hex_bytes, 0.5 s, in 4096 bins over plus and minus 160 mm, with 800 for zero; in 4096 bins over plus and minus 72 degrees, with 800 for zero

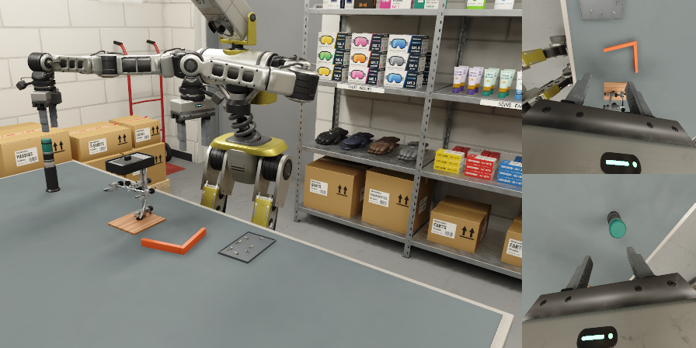R -702 355 1472, 0 100 0, -4 0 100, 62. L -173 321 1160, 0 100 0, -72 0 -70, 62. Base. Camera 595, 1 33 94, 100 -2 0

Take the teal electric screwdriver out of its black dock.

9569368B58047FD6C16F980080080080080080070B800800800
